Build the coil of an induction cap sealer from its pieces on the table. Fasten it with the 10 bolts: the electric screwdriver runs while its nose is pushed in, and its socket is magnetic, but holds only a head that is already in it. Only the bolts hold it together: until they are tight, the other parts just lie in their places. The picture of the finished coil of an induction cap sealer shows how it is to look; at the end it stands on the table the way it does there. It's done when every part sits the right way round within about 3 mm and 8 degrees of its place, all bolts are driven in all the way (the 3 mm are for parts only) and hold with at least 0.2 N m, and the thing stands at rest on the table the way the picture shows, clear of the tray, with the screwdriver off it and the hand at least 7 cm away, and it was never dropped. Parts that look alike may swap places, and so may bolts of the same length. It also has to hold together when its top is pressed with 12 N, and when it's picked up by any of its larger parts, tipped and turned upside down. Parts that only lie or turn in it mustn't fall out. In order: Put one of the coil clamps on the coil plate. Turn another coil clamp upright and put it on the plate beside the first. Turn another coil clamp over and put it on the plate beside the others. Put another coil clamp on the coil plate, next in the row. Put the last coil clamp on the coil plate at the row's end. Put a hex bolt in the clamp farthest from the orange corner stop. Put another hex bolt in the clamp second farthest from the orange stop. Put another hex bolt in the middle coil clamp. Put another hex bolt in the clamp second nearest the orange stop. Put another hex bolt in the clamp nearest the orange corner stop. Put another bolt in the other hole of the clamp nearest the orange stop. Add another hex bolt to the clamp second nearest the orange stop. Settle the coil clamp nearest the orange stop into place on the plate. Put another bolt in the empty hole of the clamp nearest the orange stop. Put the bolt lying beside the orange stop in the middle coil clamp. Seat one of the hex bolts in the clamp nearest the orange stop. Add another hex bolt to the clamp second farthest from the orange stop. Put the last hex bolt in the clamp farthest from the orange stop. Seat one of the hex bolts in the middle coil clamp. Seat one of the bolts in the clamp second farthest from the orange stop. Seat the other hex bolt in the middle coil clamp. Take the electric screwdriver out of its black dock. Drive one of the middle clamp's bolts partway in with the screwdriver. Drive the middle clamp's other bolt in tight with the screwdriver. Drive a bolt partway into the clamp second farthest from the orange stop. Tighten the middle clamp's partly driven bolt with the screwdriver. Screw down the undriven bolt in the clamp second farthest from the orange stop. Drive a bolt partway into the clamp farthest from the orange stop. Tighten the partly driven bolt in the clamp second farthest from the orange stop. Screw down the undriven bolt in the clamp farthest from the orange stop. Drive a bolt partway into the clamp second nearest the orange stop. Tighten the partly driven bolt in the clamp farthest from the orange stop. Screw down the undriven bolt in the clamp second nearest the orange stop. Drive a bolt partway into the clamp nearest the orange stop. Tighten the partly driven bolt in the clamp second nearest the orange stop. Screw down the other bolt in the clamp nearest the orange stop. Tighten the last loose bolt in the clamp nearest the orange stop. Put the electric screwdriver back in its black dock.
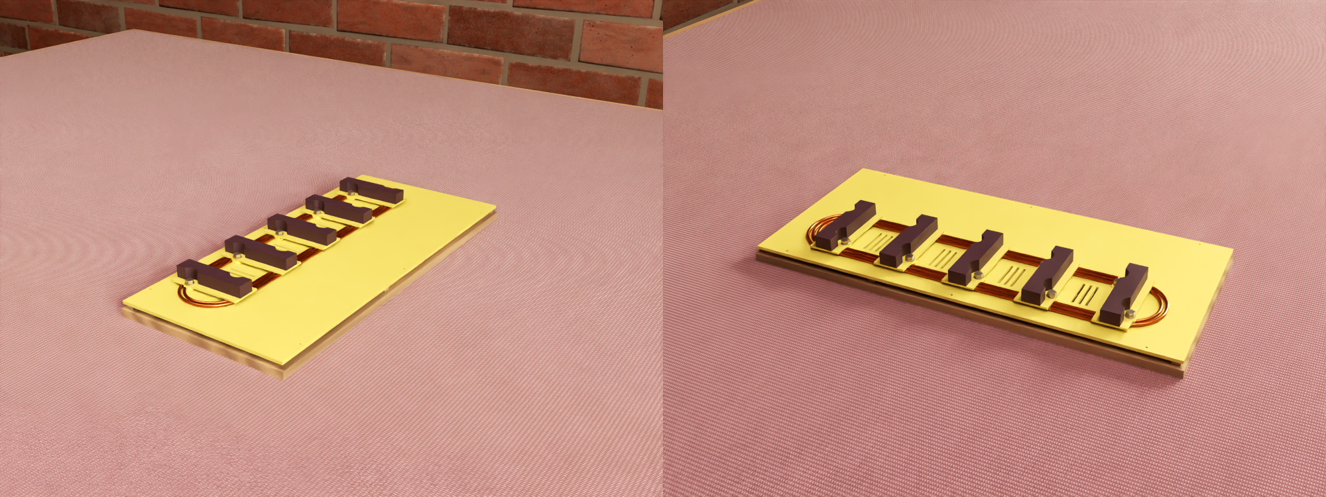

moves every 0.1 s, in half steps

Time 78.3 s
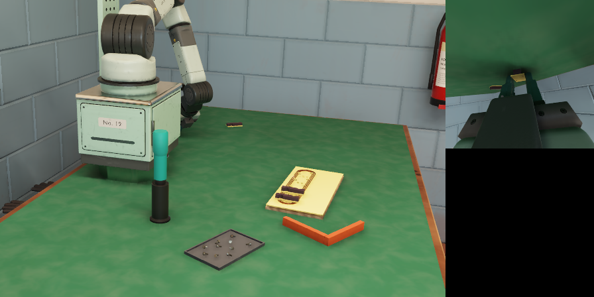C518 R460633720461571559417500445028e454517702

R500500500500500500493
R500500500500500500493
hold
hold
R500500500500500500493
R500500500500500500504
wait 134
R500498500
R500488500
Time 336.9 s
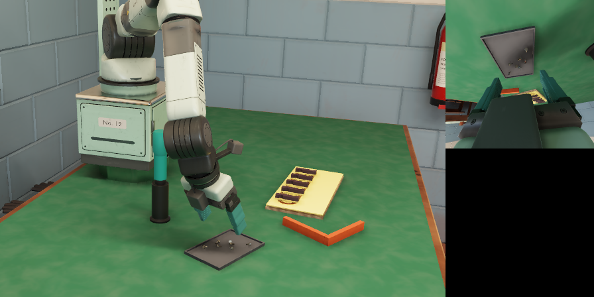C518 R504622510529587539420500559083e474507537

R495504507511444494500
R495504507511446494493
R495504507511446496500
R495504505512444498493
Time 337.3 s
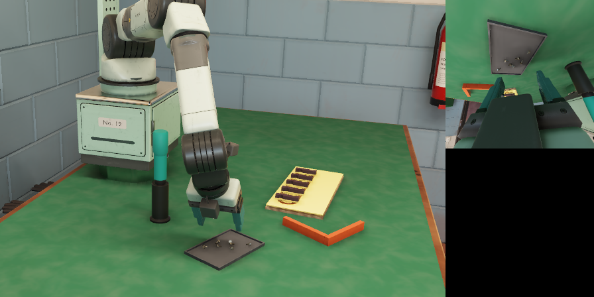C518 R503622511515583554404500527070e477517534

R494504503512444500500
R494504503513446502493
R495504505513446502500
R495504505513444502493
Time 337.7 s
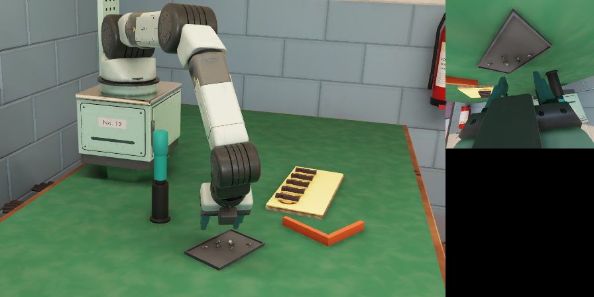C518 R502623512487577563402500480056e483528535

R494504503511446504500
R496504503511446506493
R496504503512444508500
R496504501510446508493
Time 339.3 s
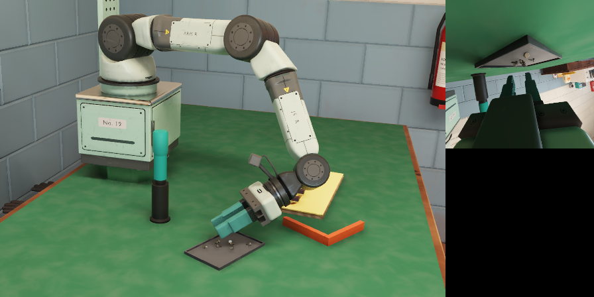C518 R501627513417548472532500405024e518534567

R502506502494448509500
R503508504494448509500
R502510502495456507500
R502512502497476505500
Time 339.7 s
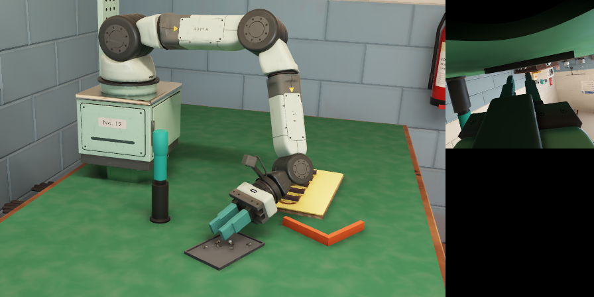C518 R501629513430541441564500424024e525532581

R502508500
R500506500
R500502500500500500500
hold
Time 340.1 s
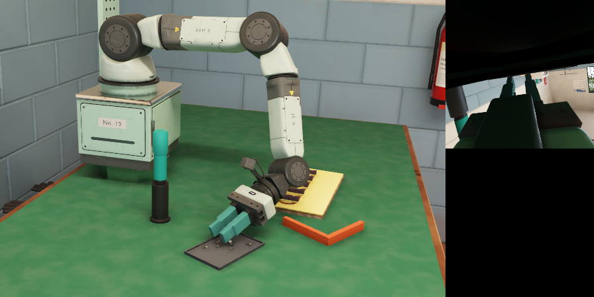C518 R501630513432540439567500425024e525534583

R500500500
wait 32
R500500502500500500493
R500502502
R501502504500498500500
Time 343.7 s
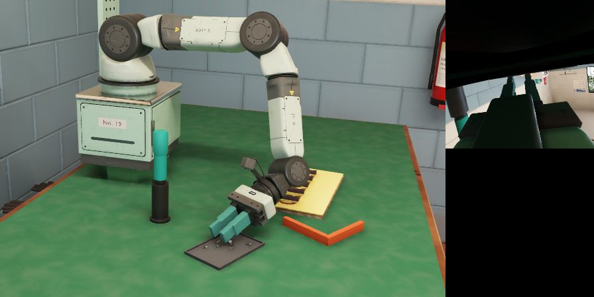C518 R501630513432540439567500426017e525534583

R500502502500498500493
R500502500
R500504500
R500506500
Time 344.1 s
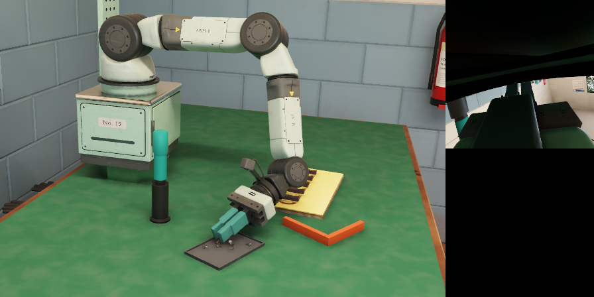C518 R501631514432540438567500426010e526534583

R500506498
hold
R500502500
hold
hold
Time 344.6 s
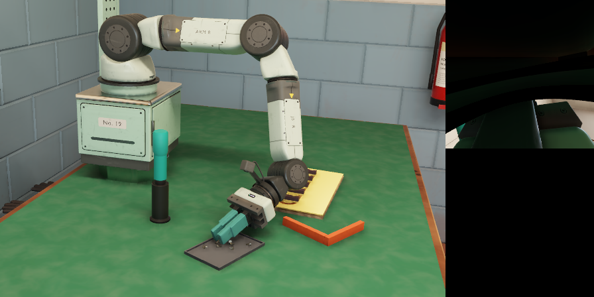C518 R501632513432540438567500426010e525535583

hold
hold
hold
hold
hold
hold
hold
hold
hold
R500498500
R500498502
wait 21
R500500500500500500497
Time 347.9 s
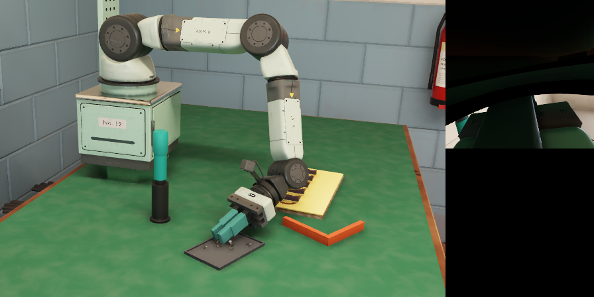C518 R501632514432540438567500426010e526535583

R500500500500500500505
hold
hold
hold
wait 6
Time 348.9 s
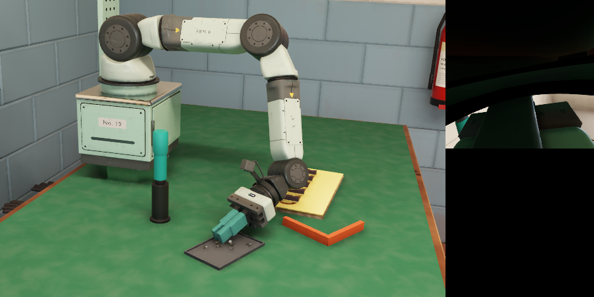C518 R501632514432540438567500426006e526535583

hold
hold
hold
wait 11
R500496500
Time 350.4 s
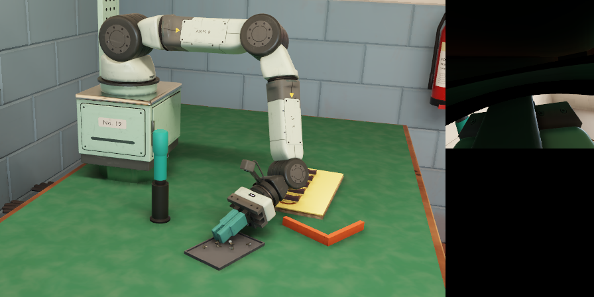C518 R501632514432540438567500426006e526535583

R500484500
R505470507502506498500
R517460527507518493500
R529462545510530488500
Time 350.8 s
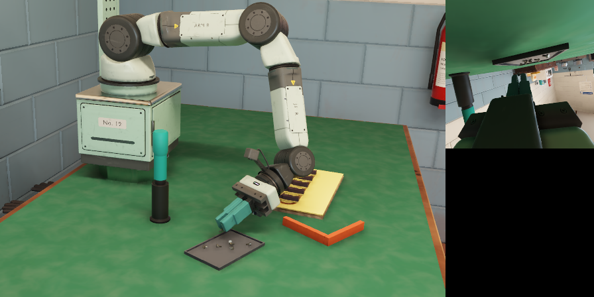C518 R504625518429544445561500421006e525529583

R532470549511544484500
R531484547512552479500
R528492544510552478500
R527494546508552476500
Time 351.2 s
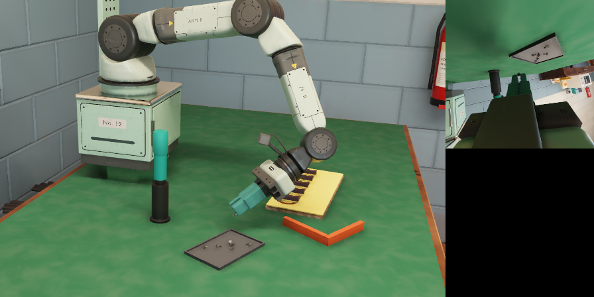C518 R511621528423559477528499404006e520522575

R529496545505554475500
R529498545503554475500
R529500547501554473500
R531500545499552474500
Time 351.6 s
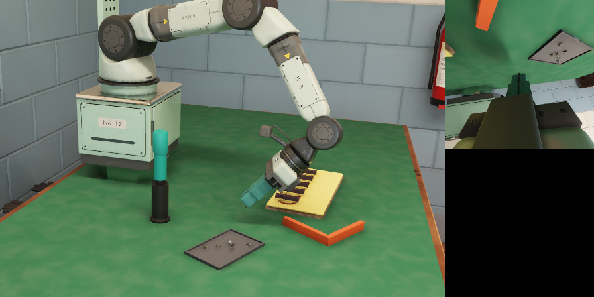C518 R517621538433574507489499401006e515517569

R531500547497554474500
R531500547493554475500
R532502549491552475500
R531502547489554476500
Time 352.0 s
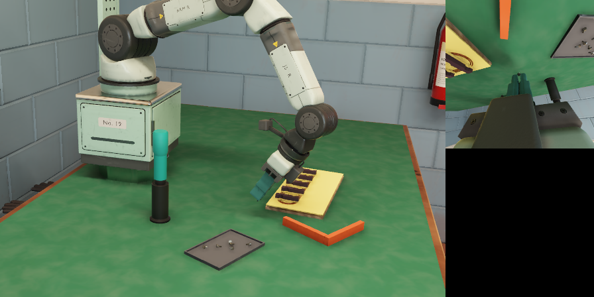C518 R523621547452584524455500411006e511509566

R531500545486552478500
R533498545484552481500
R533500547482552481500
R533502549483552483500
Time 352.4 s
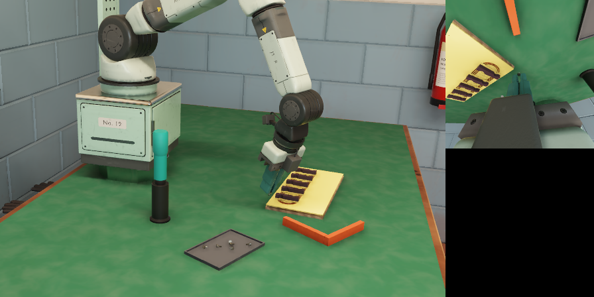C518 R531621559479594527420500440006e508499570

R535502548481552485500
R537502548477552488500
R537504544476550490500
R534506542476550492500
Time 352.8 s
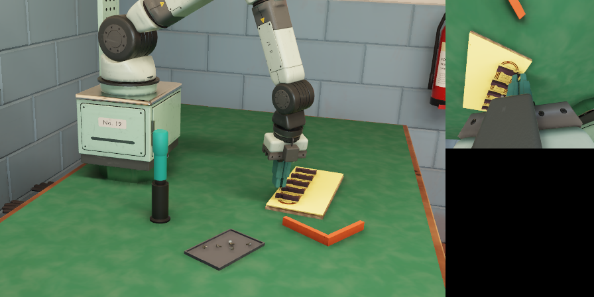C518 R539622569496599516403500475006e509492580

R535506544475552495500
R534504542475552498497
R537506544476550500500
R541510547476550502500
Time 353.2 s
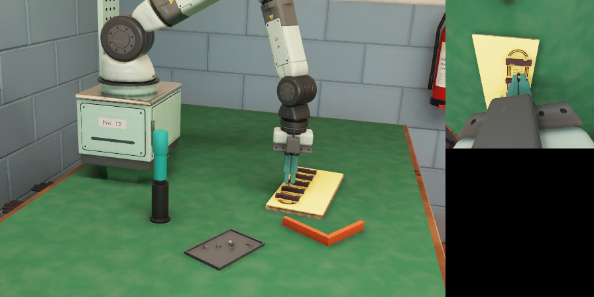C518 R547623579500600498401500514005e516492602

R546514550478544504509
R541520547482536503500
R526524528488520502500
R513524514
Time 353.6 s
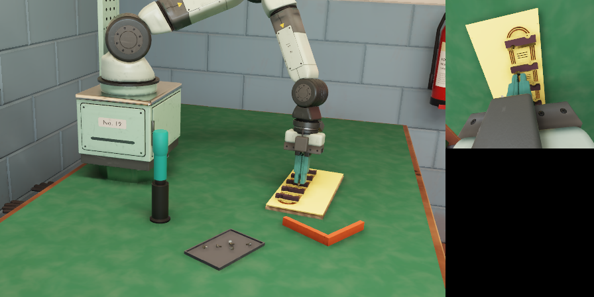C518 R555628586495599487407500536005e522502625

R504518501500502500500
R502510498
R500504498
hold
hold
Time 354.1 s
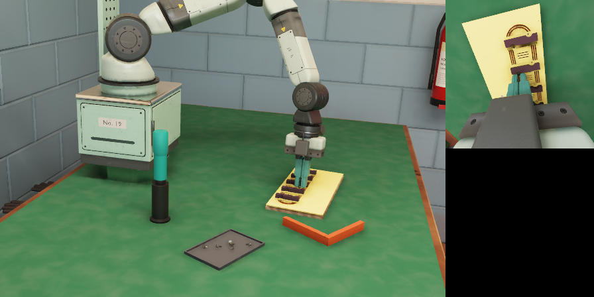C518 R555630586495599487407500536005e523504624

hold
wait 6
R500494500
R500482500
R492474487504500499500
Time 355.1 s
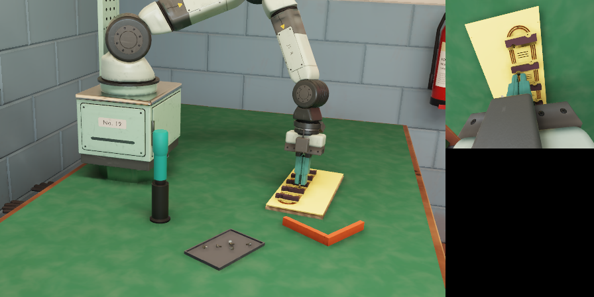C518 R555627586496599488407500536005e522503625

R480470467507500497500
R466474447519502492500
R455484431531504490500
R452492426538506487500e456472327
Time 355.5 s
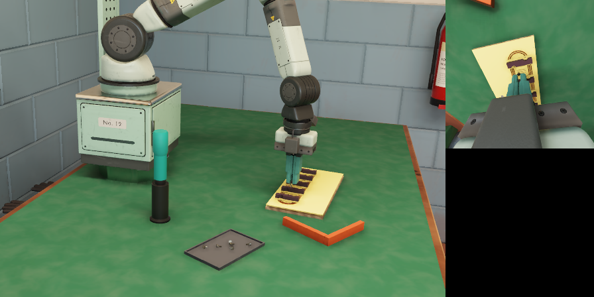C518 R547623574501600504407500538005e517494604

R452494426541506482500
R450494426543506480500
R450492426543506482500
R447492420545506481500
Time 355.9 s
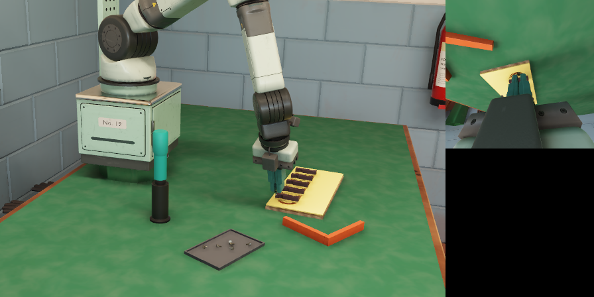C518 R536621558516592535409500542005e502493568

R449496422543506480500
R449500422543506480500
R447504422543506480500
R449510424543506478500
